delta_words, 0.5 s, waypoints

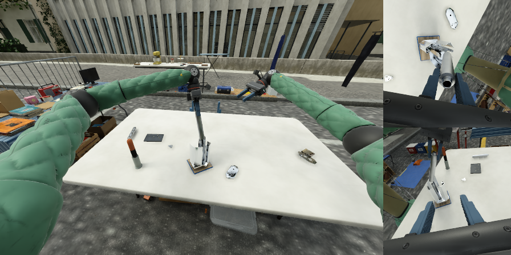R 303 288 742, -83 50 -25, -29 0 96, 51. L 34 333 622, 17 91 -39, 11 -41 -90, 29. Base. Camera 684, 0 56 83, 100 0 0

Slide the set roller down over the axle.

R right 1 L right 17 down 8 away 8 tipaway 0 close 29
